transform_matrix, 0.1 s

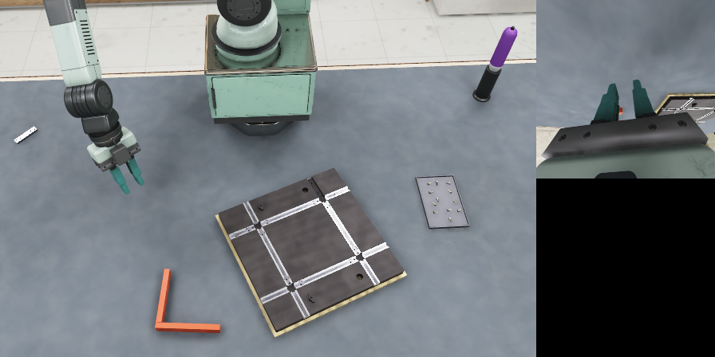R 288 -307 81, 30 22 -93, -60 80 0, 26. Camera 1001 -31 1071, -58 3 -81, 5 100 0
matrix: -0.745 -0.597 0.298 0.288 -0.554 0.802 0.223 -0.307 -0.372 0.000 -0.928 0.081; gripper: 0.026

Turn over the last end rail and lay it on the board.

matrix: -0.800 -0.479 0.360 0.267 -0.440 0.878 0.191 -0.350 -0.408 -0.006 -0.913 0.082
